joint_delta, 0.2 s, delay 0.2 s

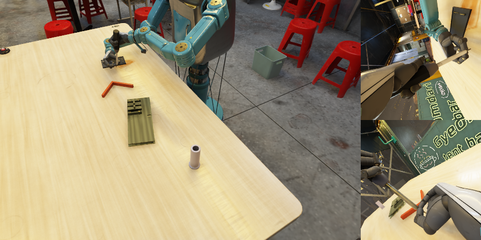R joints 36 7 -3 59 89 -73 -7, 548 -67 61, -34 92 -19, 94 34 -3, 0, tips 17 39 106, 19 51 108, 7 45 64. L joints 78 28 -86 111 -5 -46 13, 589 -22 212, 92 0 -39, -9 97 -21, 0, tips 67 -95 78, 21 -31 73, 5 -29 63. Torso joints 254. Base. Camera 839 1181 833, -36 -61 -71, -87 50 1

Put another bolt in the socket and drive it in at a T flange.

R500500499498500500499500t502504498i501497497m500500499 L518534482465487683485500t497500502i500500492m501494495 T501 B500500500
